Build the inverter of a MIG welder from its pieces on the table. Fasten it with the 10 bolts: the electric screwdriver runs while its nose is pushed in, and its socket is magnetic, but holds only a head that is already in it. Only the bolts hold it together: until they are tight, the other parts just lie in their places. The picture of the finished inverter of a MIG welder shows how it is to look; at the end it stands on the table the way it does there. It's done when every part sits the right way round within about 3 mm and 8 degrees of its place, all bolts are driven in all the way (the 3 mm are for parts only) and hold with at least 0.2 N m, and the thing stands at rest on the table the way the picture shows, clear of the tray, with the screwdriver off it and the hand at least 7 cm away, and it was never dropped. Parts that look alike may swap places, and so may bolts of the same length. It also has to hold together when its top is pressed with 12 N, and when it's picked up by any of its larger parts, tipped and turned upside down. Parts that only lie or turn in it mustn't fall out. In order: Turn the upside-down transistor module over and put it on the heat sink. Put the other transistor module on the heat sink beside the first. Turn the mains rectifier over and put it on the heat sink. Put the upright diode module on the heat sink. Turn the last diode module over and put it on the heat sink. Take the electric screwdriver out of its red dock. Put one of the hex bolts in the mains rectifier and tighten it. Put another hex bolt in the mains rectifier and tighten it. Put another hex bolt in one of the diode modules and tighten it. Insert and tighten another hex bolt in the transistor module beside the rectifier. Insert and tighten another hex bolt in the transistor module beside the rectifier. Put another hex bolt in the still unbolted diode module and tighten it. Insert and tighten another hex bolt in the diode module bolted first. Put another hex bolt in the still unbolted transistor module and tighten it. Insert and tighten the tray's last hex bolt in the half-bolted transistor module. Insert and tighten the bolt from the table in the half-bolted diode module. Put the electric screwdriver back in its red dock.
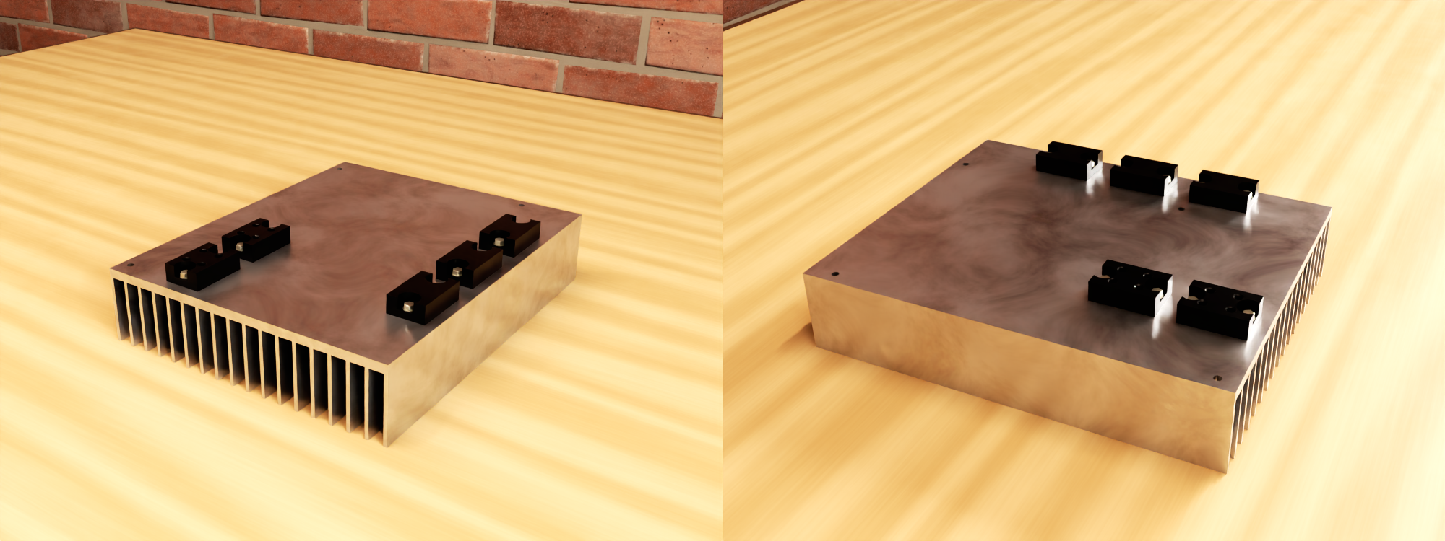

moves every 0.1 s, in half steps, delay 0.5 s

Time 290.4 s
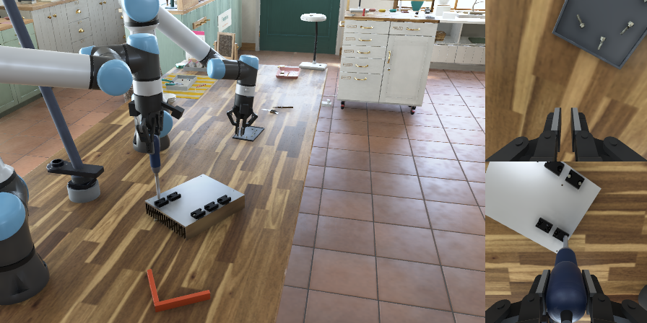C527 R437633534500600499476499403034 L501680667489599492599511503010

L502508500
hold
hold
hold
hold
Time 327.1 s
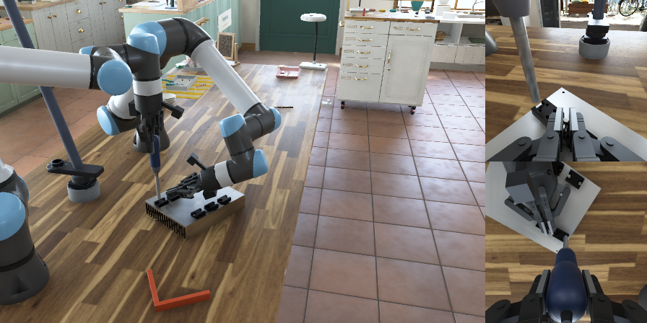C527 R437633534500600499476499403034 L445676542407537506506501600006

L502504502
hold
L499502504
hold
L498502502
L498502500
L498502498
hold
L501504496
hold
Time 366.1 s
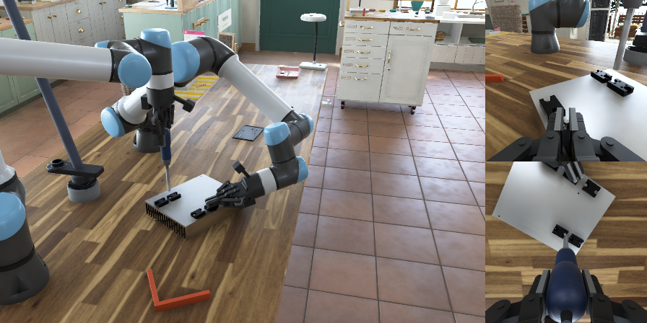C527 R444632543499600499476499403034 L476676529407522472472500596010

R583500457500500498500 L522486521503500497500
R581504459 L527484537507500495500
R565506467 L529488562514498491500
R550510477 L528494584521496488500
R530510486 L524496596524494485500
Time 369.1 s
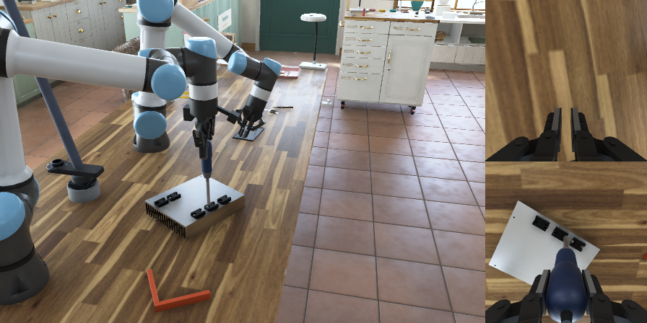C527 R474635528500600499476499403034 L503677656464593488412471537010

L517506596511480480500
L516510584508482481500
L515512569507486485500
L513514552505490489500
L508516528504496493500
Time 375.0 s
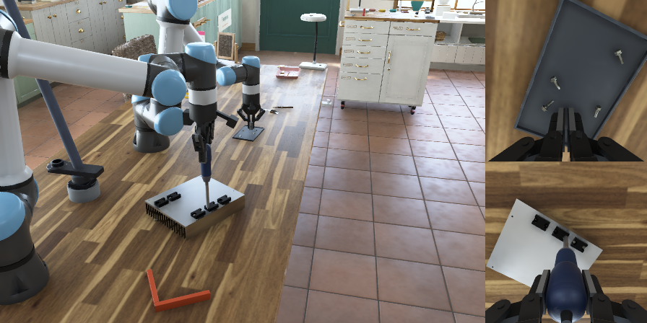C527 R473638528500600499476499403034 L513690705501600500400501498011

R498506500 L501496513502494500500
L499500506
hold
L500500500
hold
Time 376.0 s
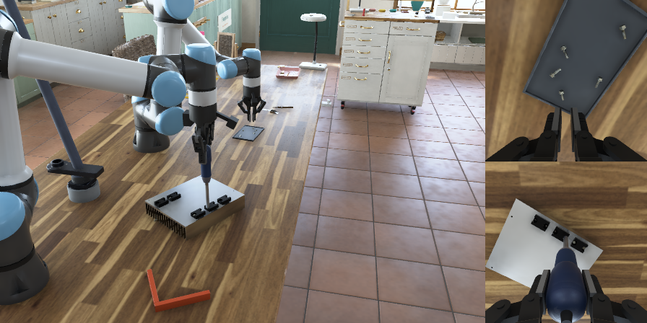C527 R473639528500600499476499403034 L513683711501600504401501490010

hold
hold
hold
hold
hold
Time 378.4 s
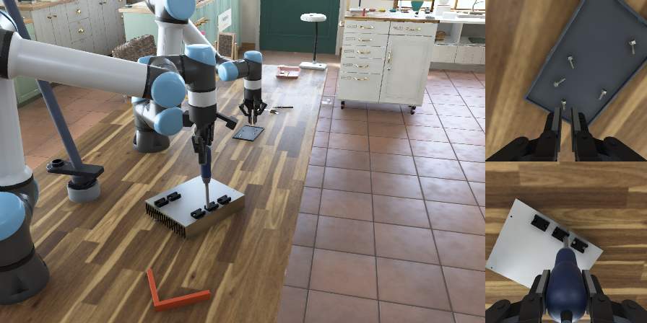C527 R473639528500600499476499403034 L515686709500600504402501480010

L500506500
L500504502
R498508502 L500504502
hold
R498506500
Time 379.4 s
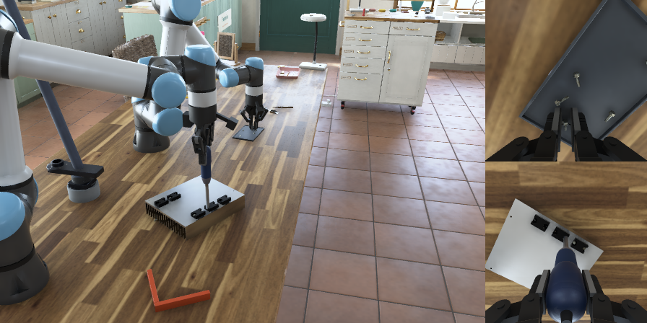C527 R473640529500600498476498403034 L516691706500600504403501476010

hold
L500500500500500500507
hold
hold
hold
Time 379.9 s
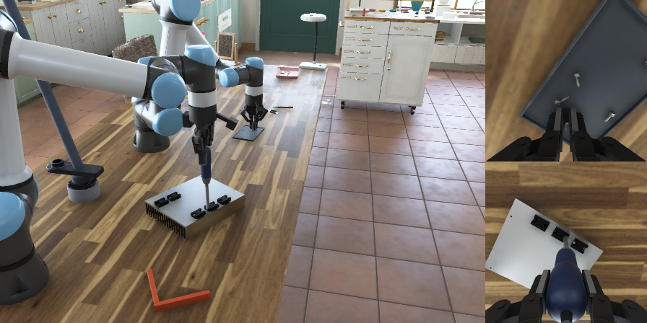C527 R473640528500600499477499403034 L516691706500600504403501476006

hold
R500506498
hold
hold
R498508500
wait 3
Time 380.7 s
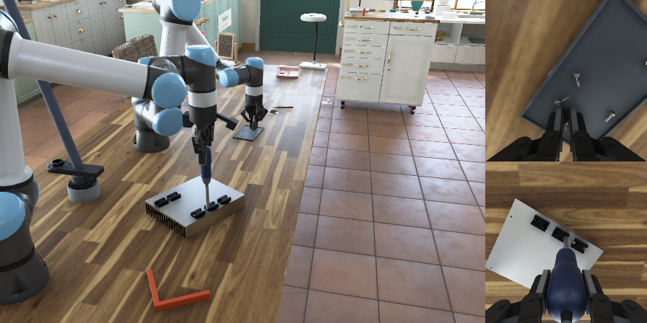C527 R473640528500600499476499403034 L516691706500600504403501476007

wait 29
R498504500 L500498500
R498496500 L500488498
R498486500 L501478494500502502500
R500472500 L498466481499506504500
R502460500 L492462461498510510500
R502468500 L488466434495516515500
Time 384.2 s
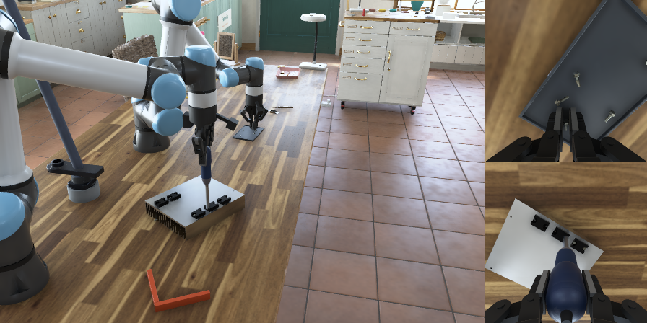C527 R473640528500600499476499403034 L516691706500600504403501476007

R502482500 L485478411491522521500
L482484398489526522500
L477488392486526524500
L475490392485526523500
L478492390485526523500
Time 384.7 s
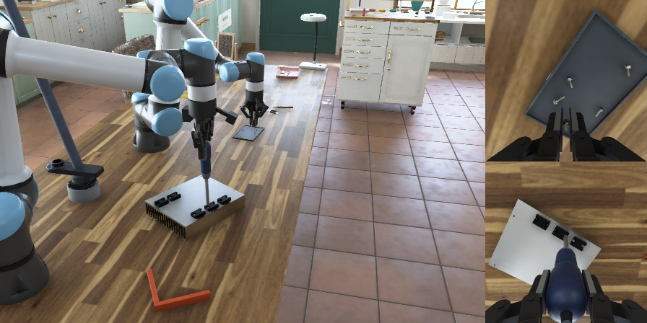C527 R473634528500600499476499403034 L515684702497600503402498480007

L481494391483526523500
L483494392481526522500
L483494392479526522500
L482492389479524522500
L478490388479524522500
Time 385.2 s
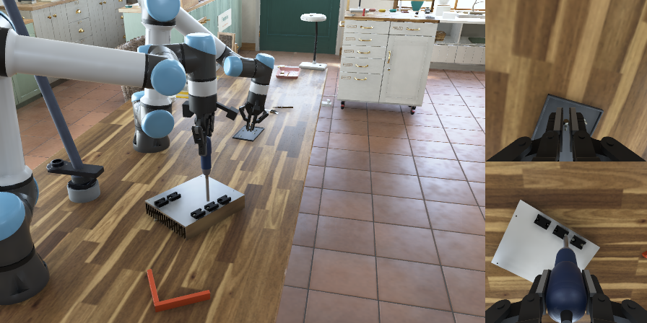C527 R474632528500600499476499403034 L509680675478597497403478504006

L477492386477522521500
L479494385475522521500
L479494385475522521500
L480492387475520519500
L482490387473520519500
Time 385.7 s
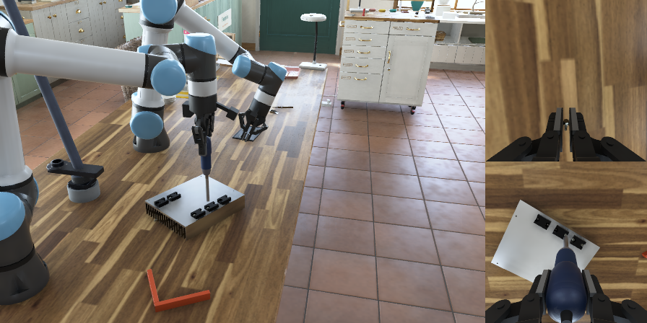C527 R474632528500600499476499403034 L504678645457590491413462532006

L484490390471518520500
L483492392471516520500
L482494389471516520500
L482492389471516518500
L484490390469516518500
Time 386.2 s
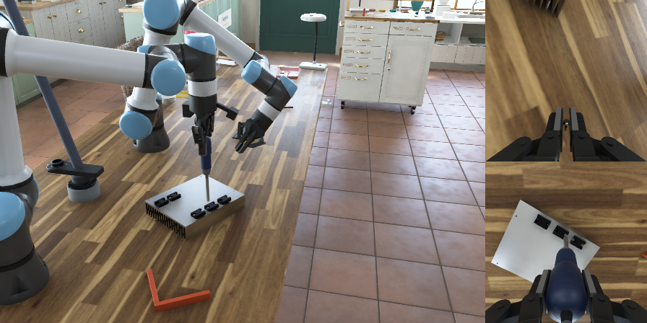C527 R474632528500600499476499403034 L498675614439578485431457558006

L484490390467514517500
L482494389467512519500
L481494391467512519500
L480494391467510519500
L477494392467510517500
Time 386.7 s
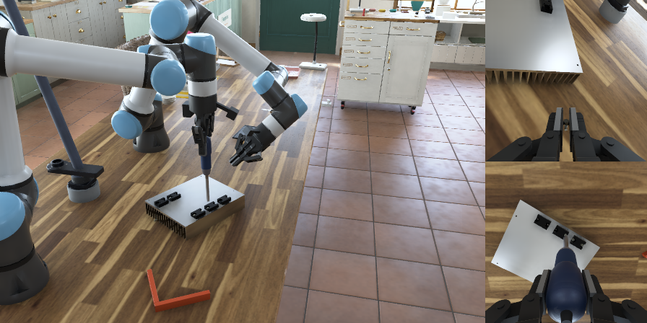C527 R474632528500600499476499403034 L493672584424562480450464579006

L478496399470508516500
L479502411472506514500
L479512432479502512500
L480520454486500509500
L483520476
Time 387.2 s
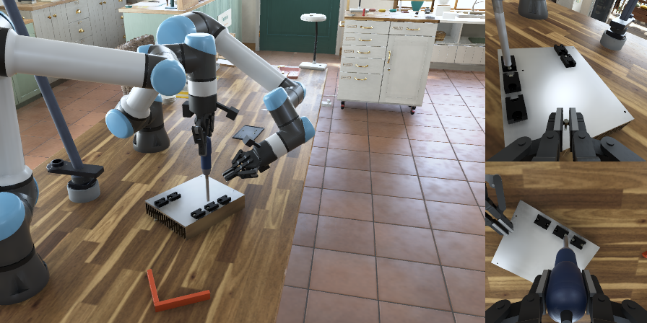C527 R474632528500600499476499403034 L488670555413543476466483592006

L490514492
L495506497
hold
hold
hold
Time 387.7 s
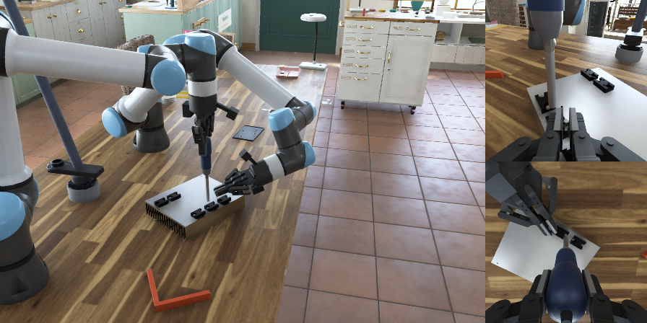C527 R474632528500600499476499403034 L481671534408528474472500596006

hold
hold
hold
hold
hold
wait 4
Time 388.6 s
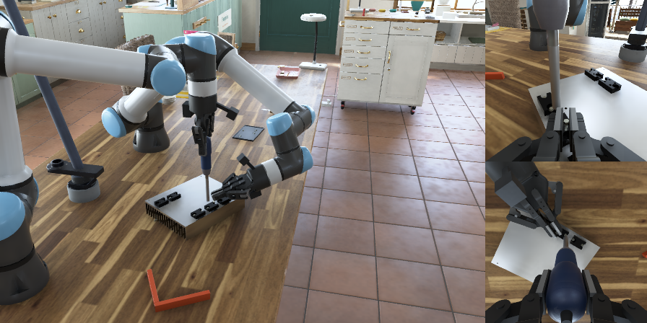C527 R474632528500600499476499403034 L480673533408527473472501596006

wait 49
L500502500
L499508504
L501514506
L502512502
L502508500
L502506502
L502504502
hold
L500500498
L498502498
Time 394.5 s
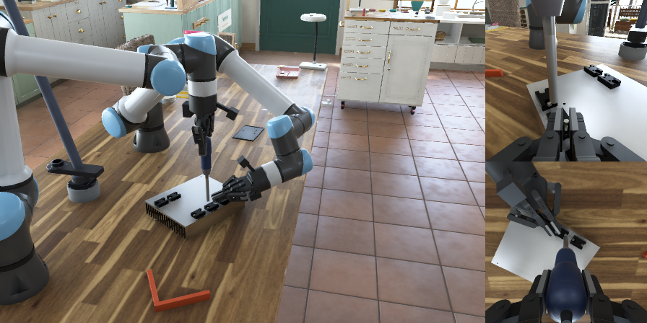C527 R474632528500600499476499403034 L480675533408527473472501596006

L498502500
L498502502
L500502502
hold
hold
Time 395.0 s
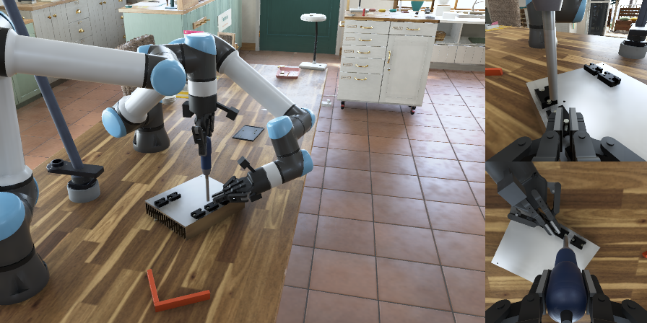C527 R474632528500600499476499403034 L480676533408527473472501596007

L498500500
hold
hold
hold
hold
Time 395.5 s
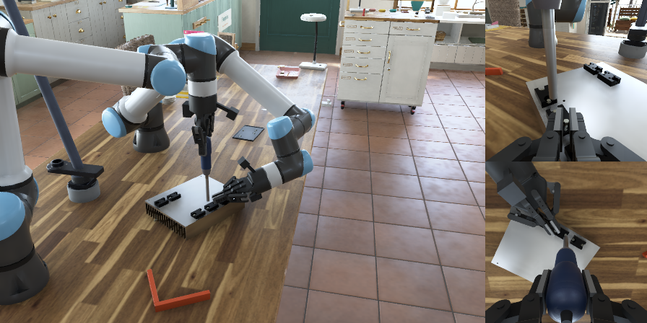C527 R474632528500600499476499403034 L481676533408527473472501596006

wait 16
L498500500500500502515
L498500500500500502504
R500496500
R502492502
R510492508 L504498501
R521494515 L512494503
R527500518 L518490512497502497500
R528506521 L524484528492504492500
R521510515 L526486549485506484500
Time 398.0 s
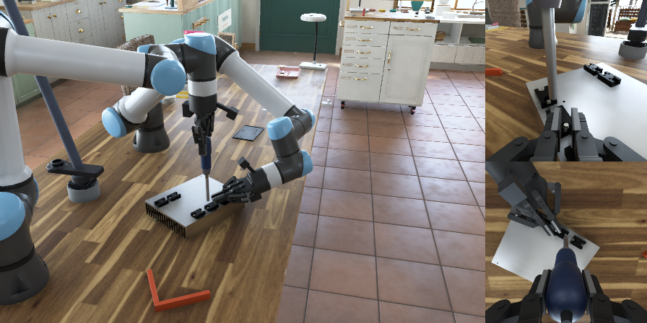C527 R474632528500600499476499403034 L480676533407526473472501596011

R511510507 L525494571477510476500
R503506503 L521502587472512471500
L519506599469516466500
R500498500 L517508604467520466500
L519506605469522466500
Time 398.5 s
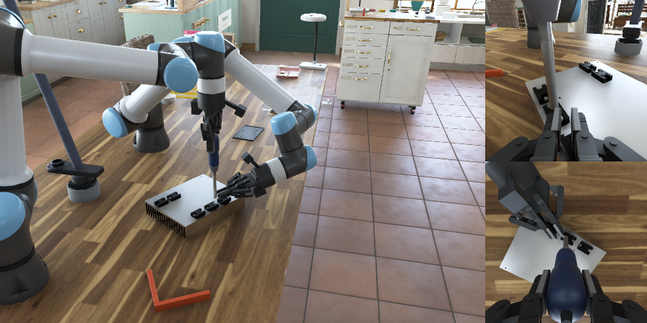C527 R480632533500600499476498403034 L485674538408529473474506596011

L521504605469522464500
L519502605471524465500
L519502607471526465500
L517502606473528465500
L517504606475530466500
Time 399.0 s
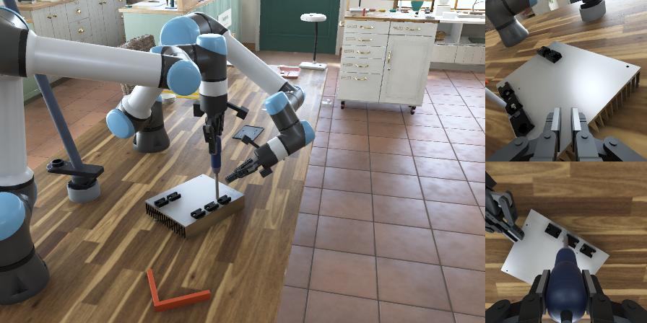C527 R481634533500600499476499403034 L490675563415546474493539592011

L515506604477532466500
L517506604477534466500
L519504605479534467500
L519502605481536467500
L519504605482538469500
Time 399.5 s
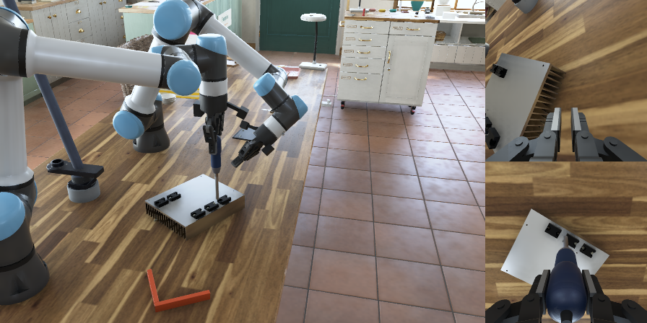C527 R480634533500600499476499403034 L496676593427565477529559575011

L522504603482538469500
L524502604484538470500
L526500604487540468500
L527500600489542469500
L525502600491542469500
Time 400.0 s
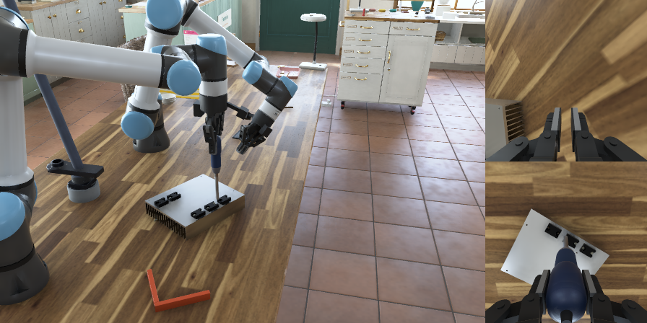C527 R480634533500600499476499403034 L501677621443580481567558547011

L517504604492542472500
L515504608494544472500
L517504608494544472500
L519506609496544472500
L519508607500544473500
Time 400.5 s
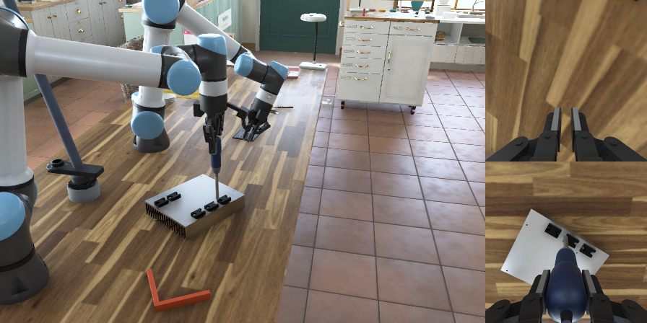C527 R480634533500600499476499403034 L508678649462591486591540509011

L521508599502542474500
L521508589501540476500
L518508576502534480500
L513512558503524486500
L508514539504516491500
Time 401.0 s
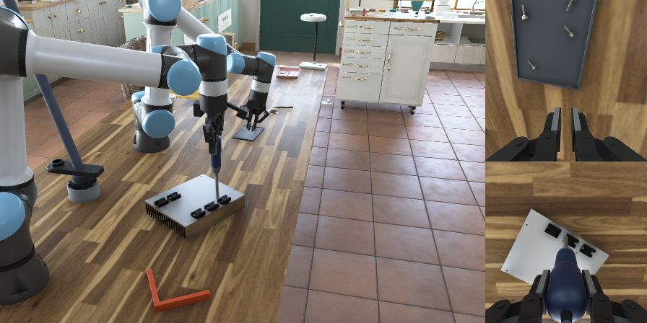C527 R480634533500600499476499403034 L512679679482598491594515469011

L504516517
L501512504
hold
hold
hold
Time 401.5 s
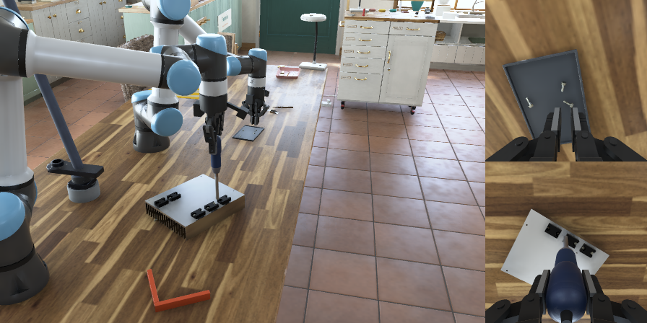C527 R480634533500600499476499403034 L517682699497600495582500442011

hold
hold
hold
hold
hold
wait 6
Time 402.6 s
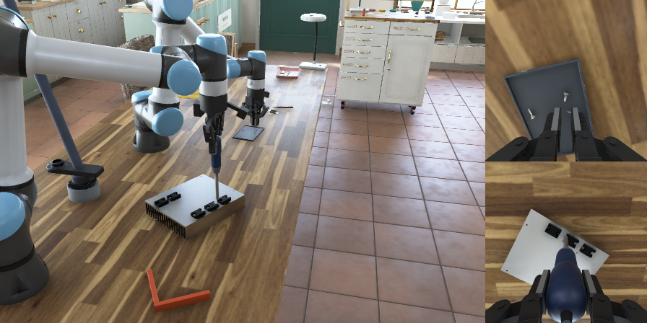C527 R480634533500600499476499403034 L517683701498600497581500441011

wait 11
R494502499 L503506505
R486506499 L508512510500502500500
R487508501 L511514515
R494510501 L509512514500502500500
R498510500 L507514514
R498508500 L508518512
R498506500 L505518507
R500504502 L502512500
L500510498
R502502500 L500508500
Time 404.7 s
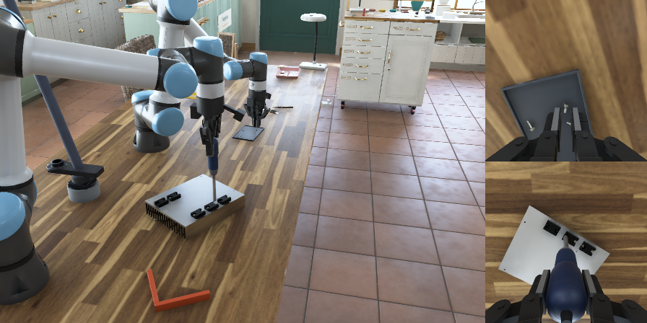C527 R478636533500600499476499403034 L519686703498600497580500440011

R502502500 L500504500
R502504500500500502500 L500502500
R502502500
R502504500 L500500500500500500496
R500508500 L500500500
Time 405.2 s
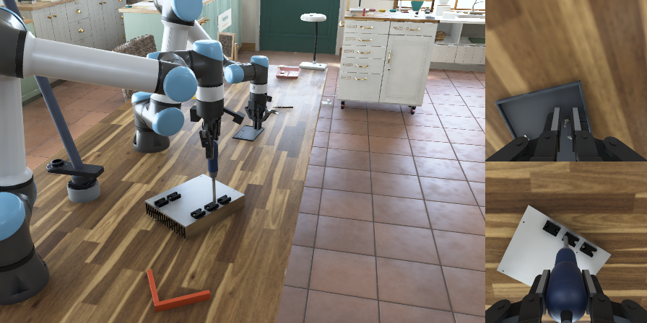C527 R478638533500600499476499403034 L520690705498600497580500440011

R500510500
R498510500
hold
R500508498
hold
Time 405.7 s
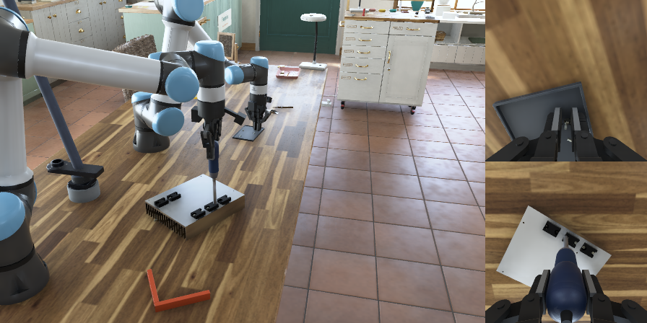C527 R479638534499600499476498403034 L520691705498600497580500440006

hold
hold
hold
hold
hold
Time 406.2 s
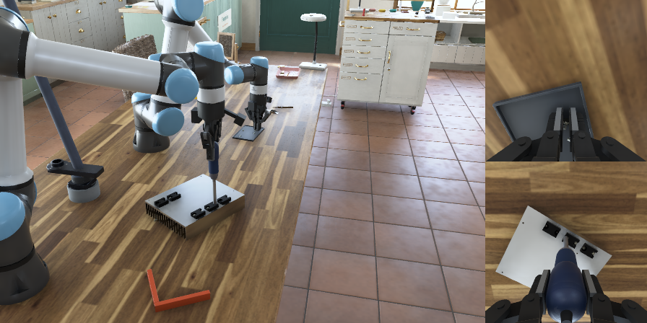C527 R479639534500600499476499403034 L520691705498600497580500440006

hold
hold
hold
hold
hold
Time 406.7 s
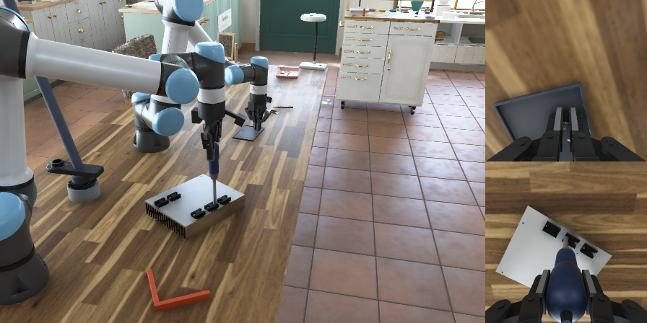C527 R479639533499600499476499403034 L520691705498600497580500440006

hold
hold
hold
hold
hold
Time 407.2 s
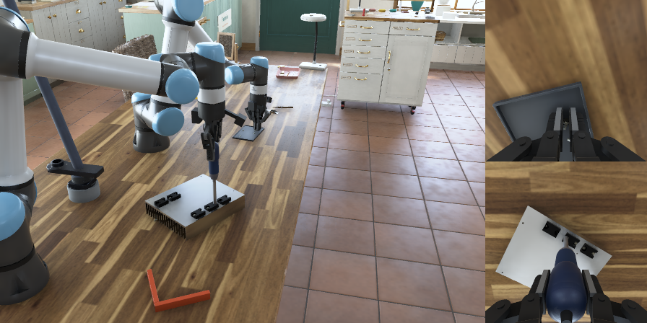C527 R479639533499600499476499403034 L520691705498600497580500440006

hold
L500494500
R500508500 L500486500
R500510500 L496476491500496500500
L491466477497490503500
